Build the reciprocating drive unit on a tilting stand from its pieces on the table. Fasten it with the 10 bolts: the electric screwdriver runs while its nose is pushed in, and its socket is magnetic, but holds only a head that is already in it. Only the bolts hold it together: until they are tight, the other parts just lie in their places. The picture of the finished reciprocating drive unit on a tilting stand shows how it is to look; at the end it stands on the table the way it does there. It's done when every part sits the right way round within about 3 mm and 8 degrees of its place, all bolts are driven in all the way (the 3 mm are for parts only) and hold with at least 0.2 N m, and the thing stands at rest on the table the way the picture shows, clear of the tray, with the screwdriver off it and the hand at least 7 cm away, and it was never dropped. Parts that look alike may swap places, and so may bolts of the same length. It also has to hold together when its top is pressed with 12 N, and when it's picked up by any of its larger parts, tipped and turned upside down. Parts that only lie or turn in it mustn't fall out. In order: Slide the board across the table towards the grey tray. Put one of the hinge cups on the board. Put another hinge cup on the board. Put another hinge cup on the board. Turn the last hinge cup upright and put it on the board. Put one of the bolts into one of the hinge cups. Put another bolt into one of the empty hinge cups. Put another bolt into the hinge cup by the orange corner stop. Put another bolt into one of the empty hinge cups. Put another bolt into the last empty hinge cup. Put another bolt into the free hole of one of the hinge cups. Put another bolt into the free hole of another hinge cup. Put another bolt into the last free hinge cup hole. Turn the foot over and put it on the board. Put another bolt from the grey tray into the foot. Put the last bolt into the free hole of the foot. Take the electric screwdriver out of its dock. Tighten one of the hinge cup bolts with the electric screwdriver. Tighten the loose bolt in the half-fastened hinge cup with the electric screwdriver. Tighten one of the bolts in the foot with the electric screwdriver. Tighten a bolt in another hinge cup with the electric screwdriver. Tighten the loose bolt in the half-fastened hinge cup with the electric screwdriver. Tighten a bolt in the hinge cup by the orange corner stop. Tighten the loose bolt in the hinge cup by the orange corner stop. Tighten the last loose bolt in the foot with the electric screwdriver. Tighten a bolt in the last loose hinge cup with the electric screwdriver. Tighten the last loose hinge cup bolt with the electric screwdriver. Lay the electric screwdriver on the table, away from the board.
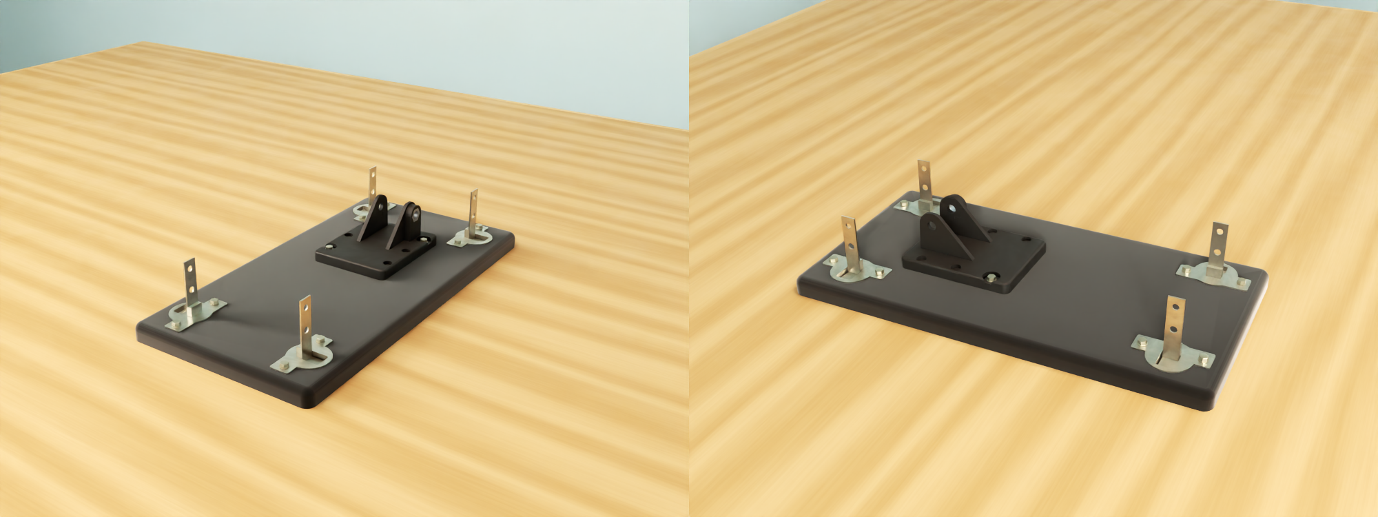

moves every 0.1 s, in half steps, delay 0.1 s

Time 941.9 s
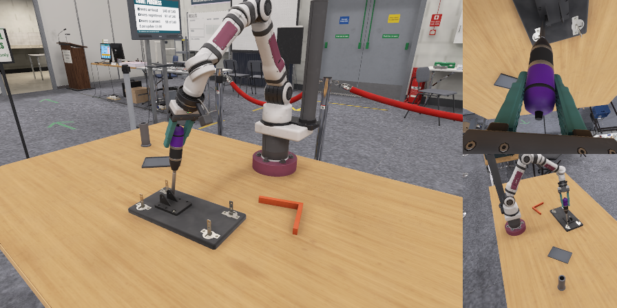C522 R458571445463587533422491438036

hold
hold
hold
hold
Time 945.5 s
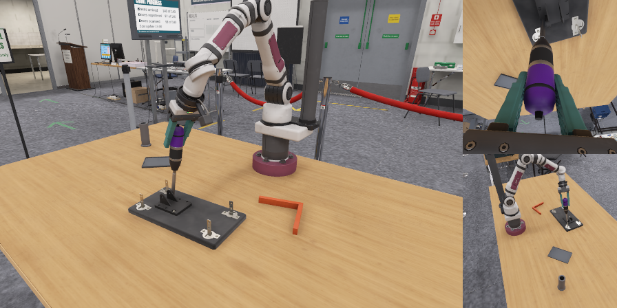C522 R458571445463587533422491438036

hold
hold
hold
hold
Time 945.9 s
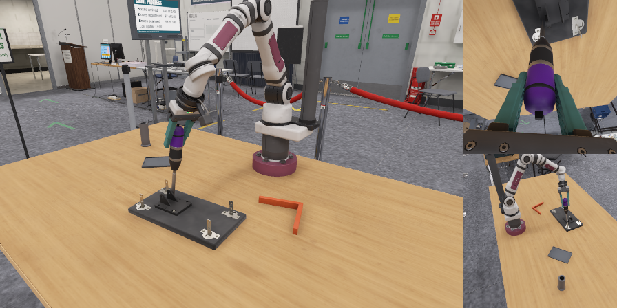C522 R458571445463587533422491438036

hold
hold
hold
hold
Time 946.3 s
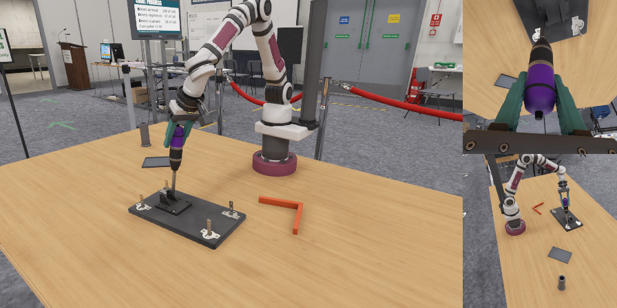C522 R458571445463587533422491438036

hold
hold
hold
hold
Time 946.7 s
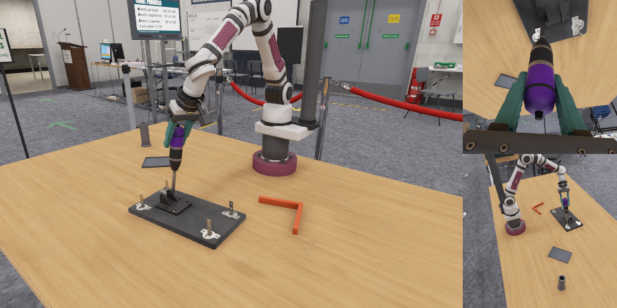C522 R458571445463587533422491438036

hold
hold
hold
hold
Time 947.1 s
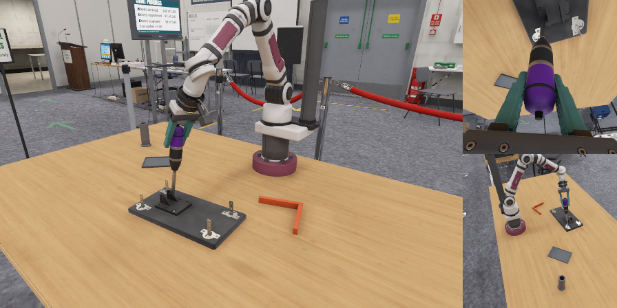C522 R458571445463587533422491438036

hold
hold
hold
hold
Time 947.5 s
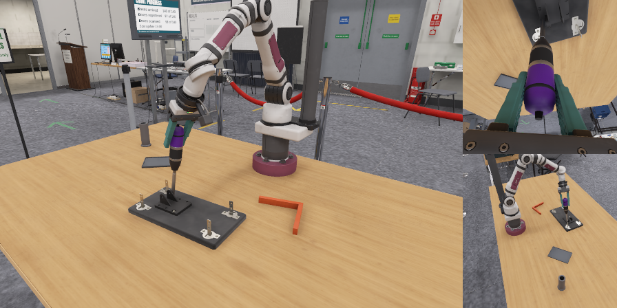C522 R458571445463587533422491438036

hold
hold
hold
hold
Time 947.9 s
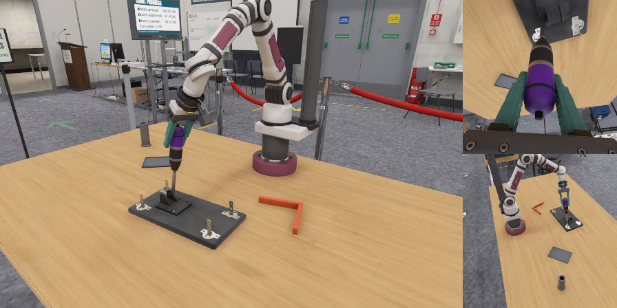C522 R458571445463587533422491438036

hold
hold
hold
hold
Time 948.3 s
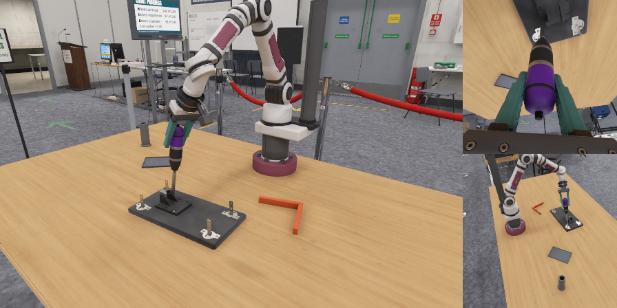C522 R458571445463587533422491438036

hold
hold
hold
hold
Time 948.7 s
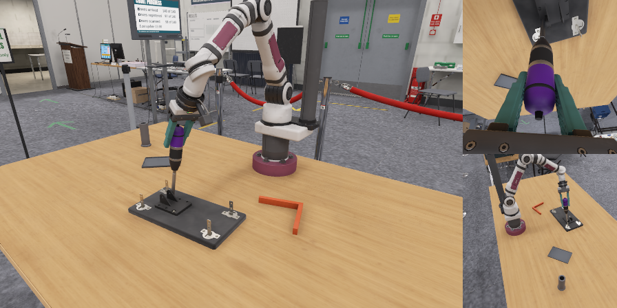C522 R458571445463587533422491438036

hold
hold
hold
hold
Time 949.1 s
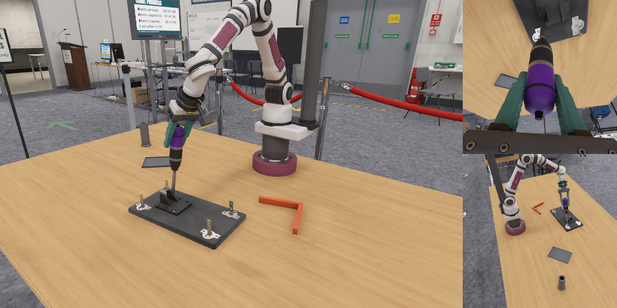C522 R458571445463587533422491438036

hold
hold
hold
hold
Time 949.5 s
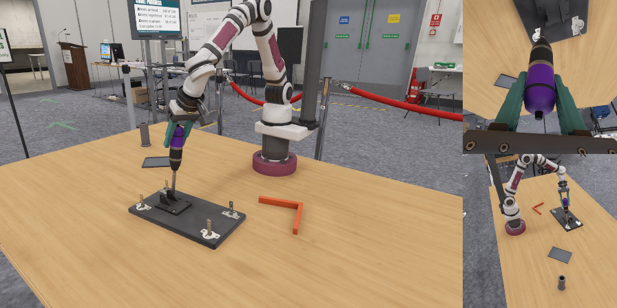C522 R458571445463587533422491438036

hold
hold
hold
hold
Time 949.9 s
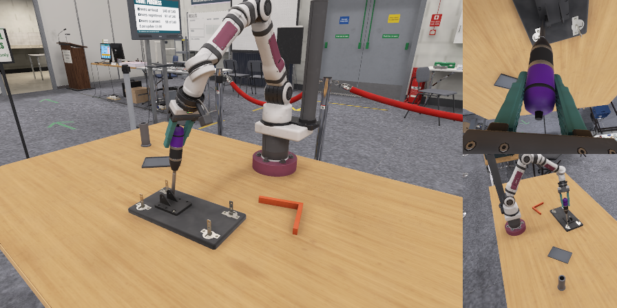C522 R458571445463587533422491438036

hold
hold
hold
hold
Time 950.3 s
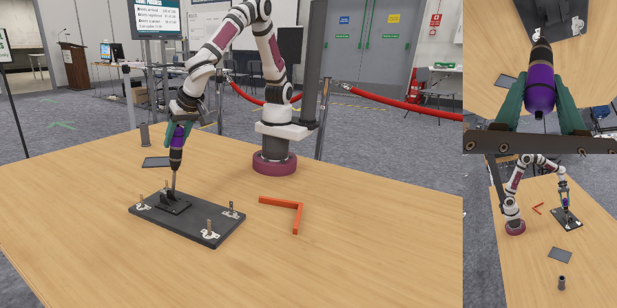C522 R458571445463587533422491438036

hold
R498504500
R496504499
R492504499501500496500
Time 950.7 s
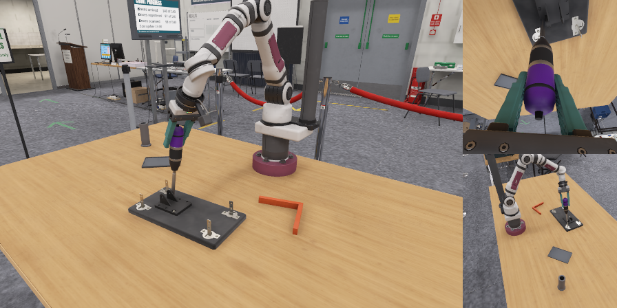C522 R457571445464587533422491438036

R490502501501500496500
R490502501499500496500
R490502501499500496500
R488504500501500496500
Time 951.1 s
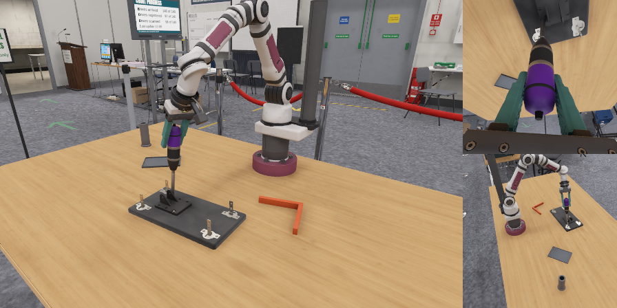C522 R456571445468589534421495438036

R488504500501500496500
R488502500499498496500
R490502503499500496500
R490504501499500496500
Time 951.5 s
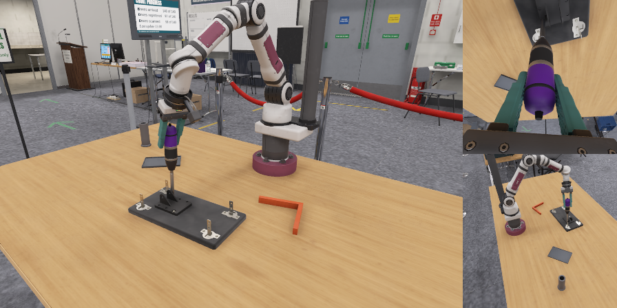C522 R453571445472590533422499438036

R490504501501500496500
R494504501500500498500
R498502502500500498500
R500502500
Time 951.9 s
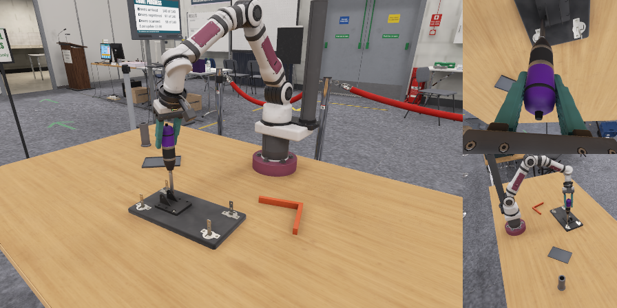C522 R452571445476591533421502438036

R500504500
hold
hold
hold
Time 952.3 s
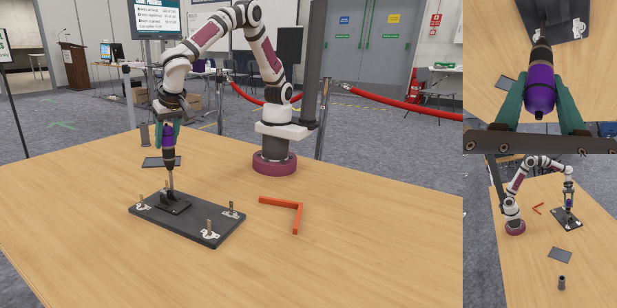C522 R452571445476591533421502438036

hold
hold
hold
hold
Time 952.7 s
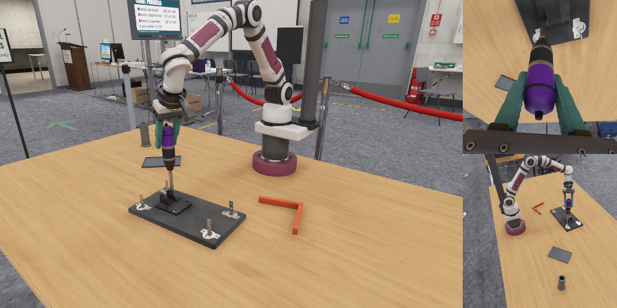C522 R452571445476591533421502438036

R500506500
hold
hold
hold
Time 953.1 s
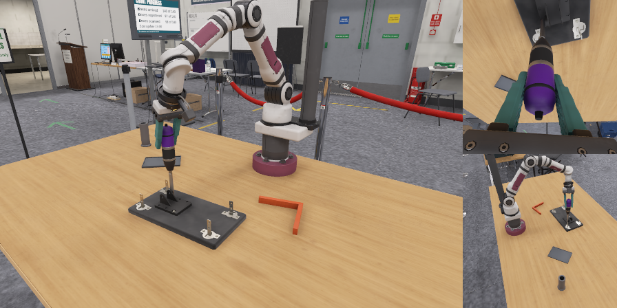C522 R452571445476591534421502438036

hold
hold
hold
hold
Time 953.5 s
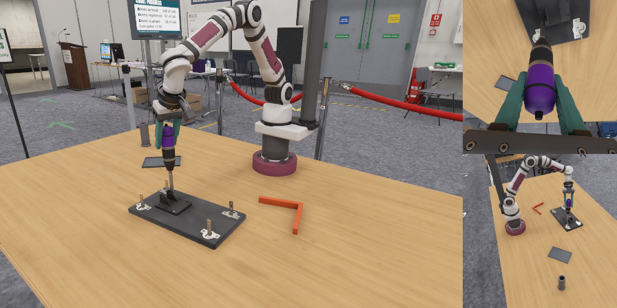C522 R452571445476591534421502438036

R500506502
hold
hold
hold
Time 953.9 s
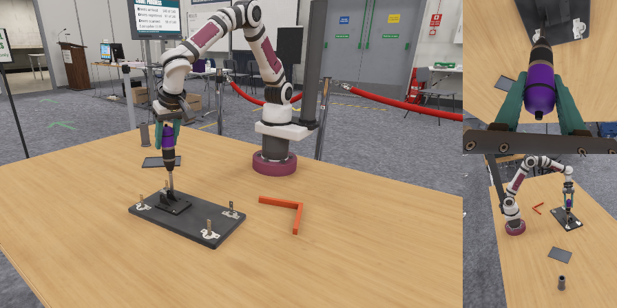C522 R452571445476591533421502438036

hold
hold
R502506500
hold
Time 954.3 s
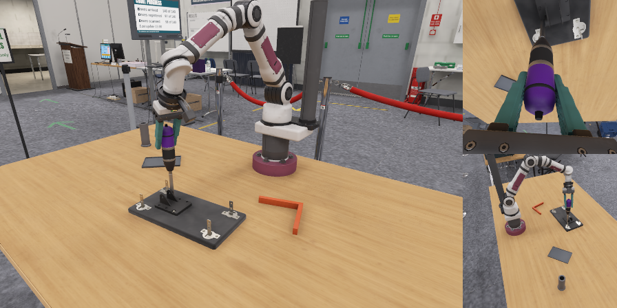C522 R452571445476591534421502438036

hold
hold
hold
hold
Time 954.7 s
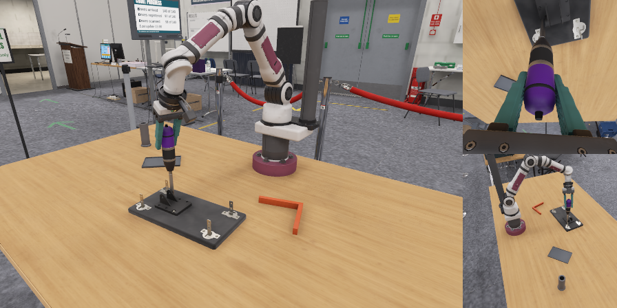C522 R452572445476591534422502438036

hold
R500506500
hold
hold
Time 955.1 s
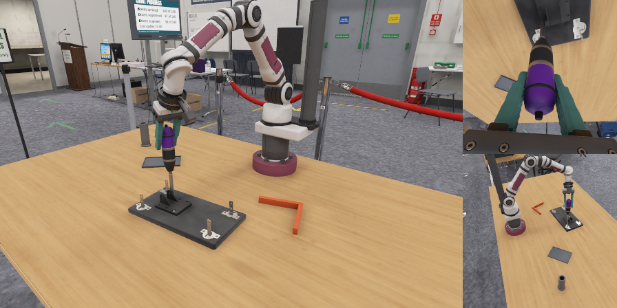C522 R452572445476591534421502438036

hold
hold
R502506500
hold
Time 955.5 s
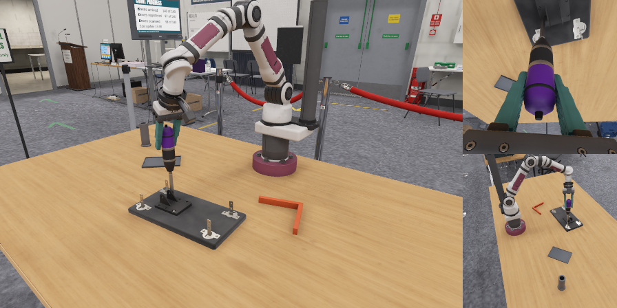C522 R452572445476591534421502438036

hold
hold
hold
hold
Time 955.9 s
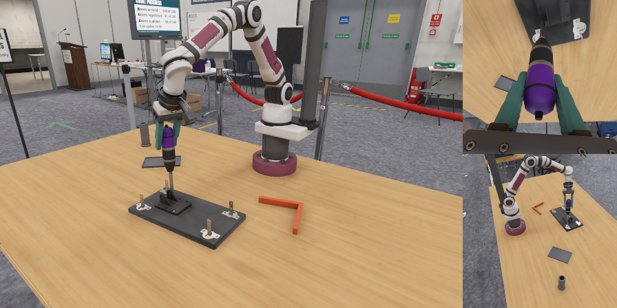C522 R452572445476591534421502438036

hold
hold
hold
hold
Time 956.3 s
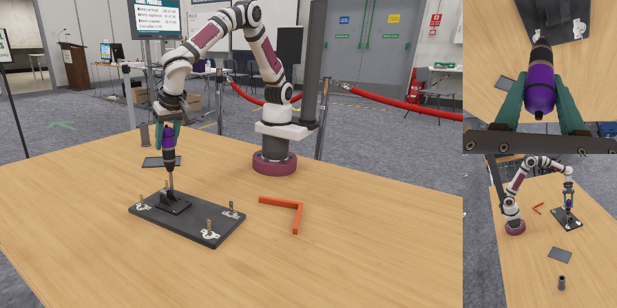C522 R452572445476591534421502438036

hold
hold
hold
hold
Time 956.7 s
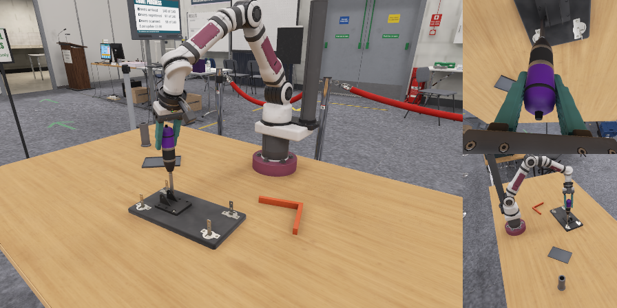C522 R452572445476591534421502438036

hold
hold
hold
hold
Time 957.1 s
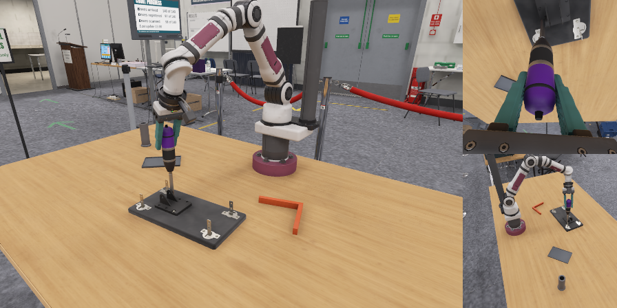C522 R452572445476591534421502438036

hold
hold
hold
hold
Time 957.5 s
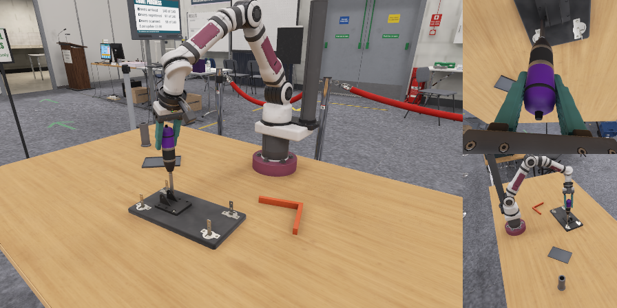C522 R452572445476591534421502438036

hold
hold
hold
hold
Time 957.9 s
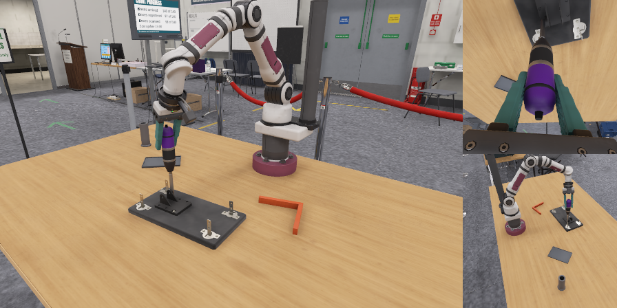C522 R452572445476591534421502438036

hold
hold
hold
hold
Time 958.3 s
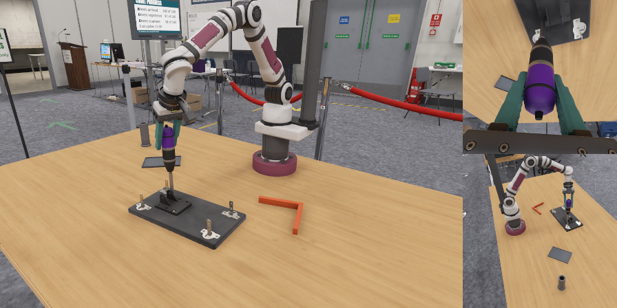C522 R452572445476591534421502438036

hold
hold
hold
hold
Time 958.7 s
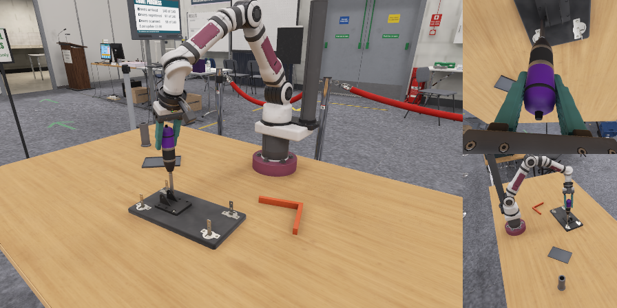C522 R452572445476591534421502438036

R500502500
R500496500
R504496503498498502500
R509500507
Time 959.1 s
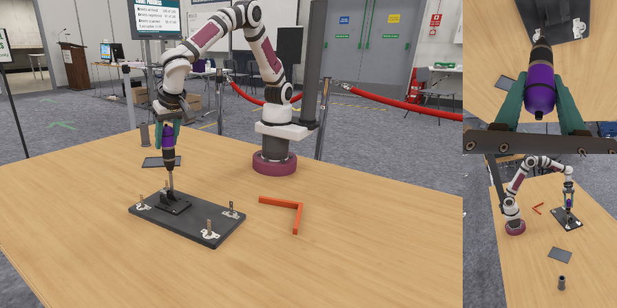C522 R452571445476591534421502438036

R513502510495500503500
R516504514493502505500
R517504519491500507500
R521504521491500507500
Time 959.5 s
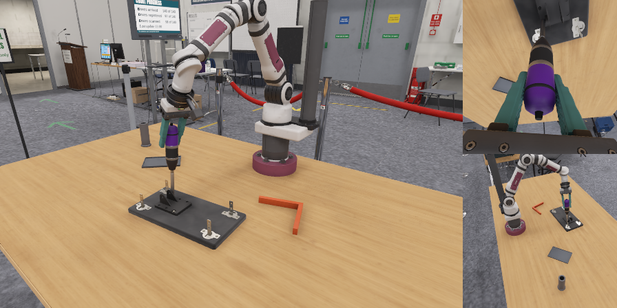C522 R454571447470591528422493438036

R521506521491502509500
R523508522491502509500
R521508521491502509500
R521510521491500509500
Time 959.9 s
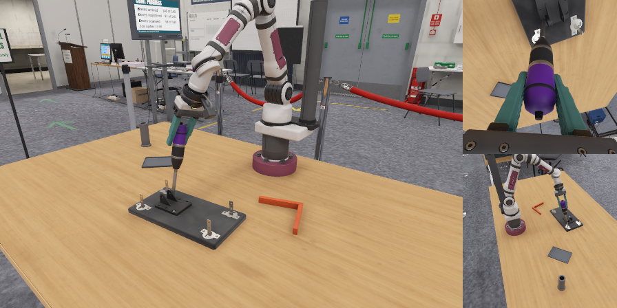C522 R459572452460590518424478439036

R519512519493500509500
R518512517493502507500
R516510514493502505500
R512510512493500505500
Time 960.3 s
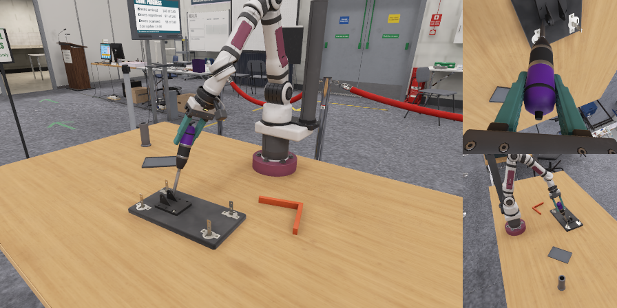C522 R463574455451587510426465442036

R509504507496500501500
R506494503498502500500
R502484498
R498474498500500498500
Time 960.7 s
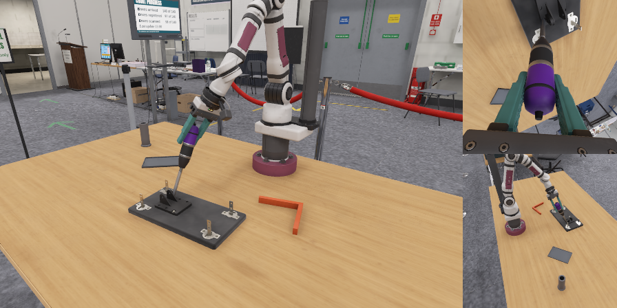C522 R464574457449585508427461443036

R492468497505502495500
R489466492512504488500
R484466486517504482500
R481468481519504479500
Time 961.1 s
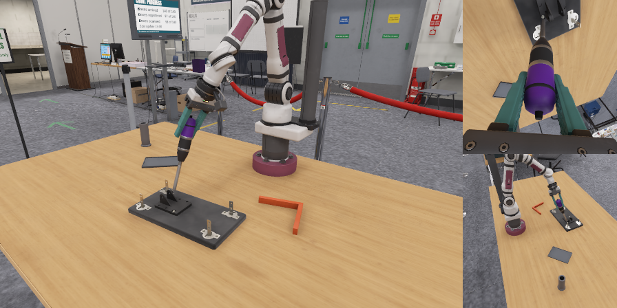C522 R463567456456589514424471442036

R479468481522504477500
R479468481522506477500
R481474481517504482500
R482480483512502488500
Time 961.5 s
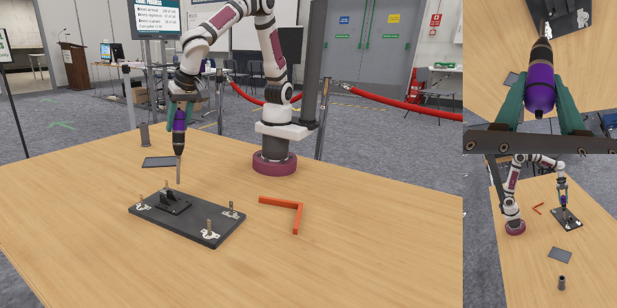C522 R458561451473592530418495443035

R488492488507502493500
R493506493
R496508497
R500502500500500500500
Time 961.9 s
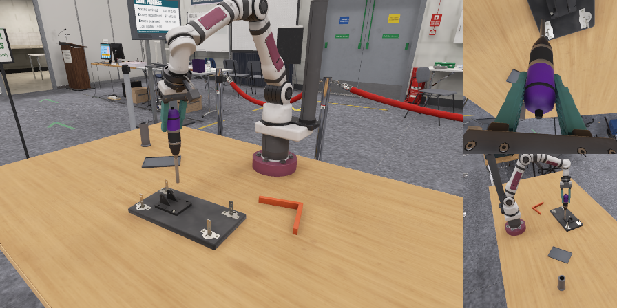C522 R456560449478591535417501444036

hold
hold
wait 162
R498494500
R495484503
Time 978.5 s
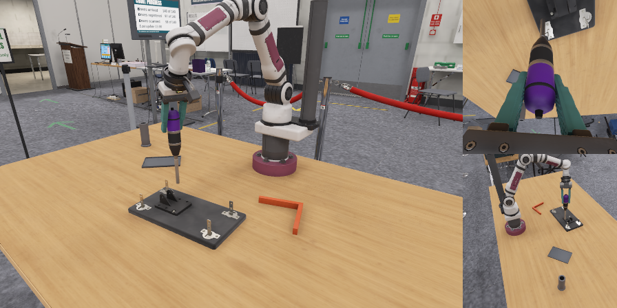C522 R456560449478591535417502444036

R491476509
R478476515500502500500
R467482521500504500500
R460490524502506500500
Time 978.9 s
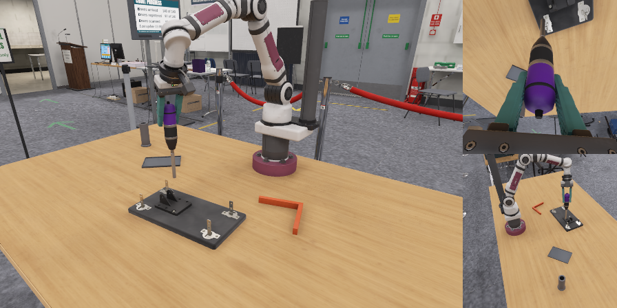C522 R452556451479591535417502444036

R458500522502506502500
R463512519
R471520516500504500500
R478532511500504500500
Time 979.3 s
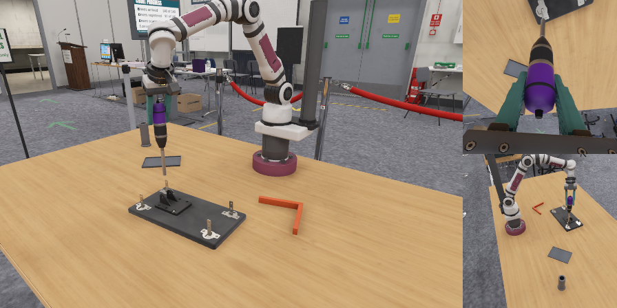C522 R444557456480591536415502447036

R485540508500504500500
R492540503
R496534501500502500500
R500526500
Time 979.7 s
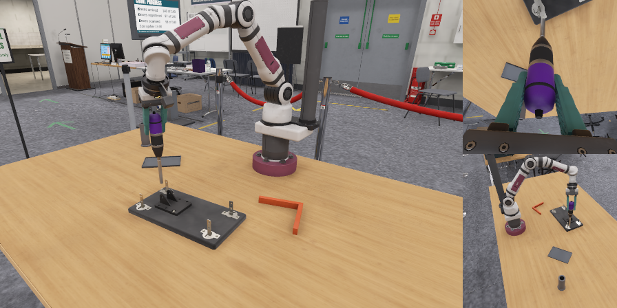C522 R441566458481591537414502450036

R502516500
R500506500
R500500500
hold
